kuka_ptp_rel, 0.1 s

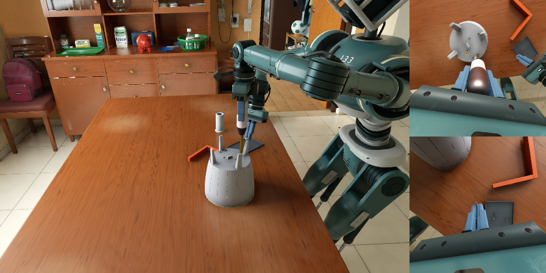R joints 69 47 -90 124 -121 67 31, 392 -102 102, 23 26 -94, 75 -66 0, 2. L joints 109 29 -98 98 -73 89 45, 449 93 294, 0 -1 -100, -38 -93 1, 36. Torso joints 395. Base. Camera 595 1004 716, -2 -88 -48, -100 3 -3

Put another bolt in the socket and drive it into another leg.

R: PTP_REL {A1 -0.91, A2 0.12, A3 1.32, A4 -0.19, A5 -1.39, A6 -4.94, A7 -1.90}
R: GRIP(0.0)
L: GRIP(0.4)
